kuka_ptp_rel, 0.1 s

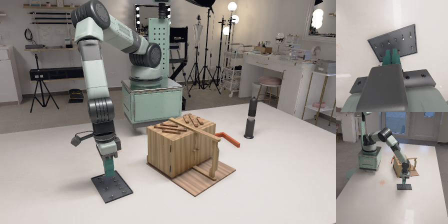R joints 53 60 28 100 -41 33 -95, 413 -284 56, 0 5 -100, 100 8 0, 6. Camera 1160 -375 549, -87 35 -35, 37 93 2

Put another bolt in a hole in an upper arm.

PTP_REL {A1 0.18, A2 -1.85, A3 2.25, A4 1.44, A5 2.22, A6 1.48, A7 0.34}
GRIP(0.0)
